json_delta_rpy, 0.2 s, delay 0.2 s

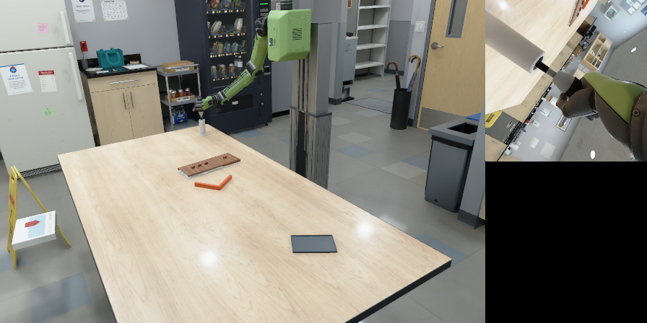R 437 -497 189, 89 -45 -3, 45 89 -3, 0, tips 35 64 103, 20 38 67, 5 37 66, -9 36 59. Base. Camera 1130 1699 778, -39 -83 -40, -90 44 -4

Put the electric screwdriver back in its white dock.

{"arm": {"position": {"x": 0.0, "y": -0.9, "z": -7.7}, "rotation": {"roll": 0.3, "pitch": -0.3, "yaw": -1.2}}}
